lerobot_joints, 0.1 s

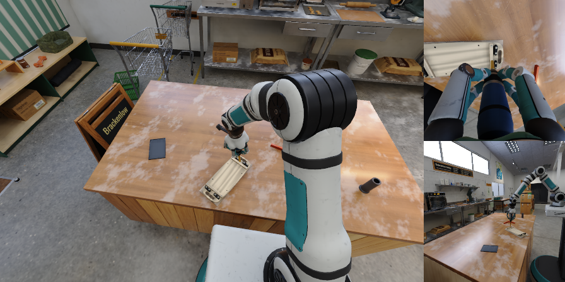R joints -23 31 111 -24 35 129, 558 149 168, 17 -18 -97, 4 -98 19, 28, tips 0 -25 146, 21 -5 146, 12 17 146, -12 17 147, -23 -7 146. Torso joints 720. Base. Camera 17 199 900, 61 9 -78, 15 -99 0
{"j1.pos": -22.9, "j2.pos": 31.0, "j3.pos": 111.3, "j4.pos": -23.7, "j5.pos": 34.9, "j6.pos": 128.7, "grip.pos": 18, "thumb_x.pos": 0.0, "thumb_y.pos": -24.6, "thumb_z.pos": 146.0, "index_x.pos": 21.0, "index_y.pos": -5.4, "index_z.pos": 146.5, "middle_x.pos": 11.6, "middle_y.pos": 16.5, "middle_z.pos": 146.4, "ring_x.pos": -12.5, "ring_y.pos": 17.2, "ring_z.pos": 146.7, "little_x.pos": -23.2, "little_y.pos": -6.6, "little_z.pos": 146.2, "t1.pos": 720.0, "forward.pos": 0.0, "left.pos": 0.0, "turn_left.pos": 0.0}

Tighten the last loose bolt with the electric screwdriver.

{"j1.pos": -18.7, "j2.pos": 33.5, "j3.pos": 104.7, "j4.pos": -7.4, "j5.pos": 37.9, "j6.pos": 111.2, "grip.pos": 8, "thumb_x.pos": 2.0, "thumb_y.pos": 6.3, "thumb_z.pos": 126.0, "index_x.pos": -20.8, "index_y.pos": 9.4, "index_z.pos": 108.5, "middle_x.pos": -10.8, "middle_y.pos": -13.5, "middle_z.pos": 119.4, "ring_x.pos": 12.5, "ring_y.pos": -18.9, "ring_z.pos": 109.7, "little_x.pos": 17.8, "little_y.pos": 2.7, "little_z.pos": 113.2, "t1.pos": 720.1, "forward.pos": -0.1, "left.pos": 0.2, "turn_left.pos": 0.0}
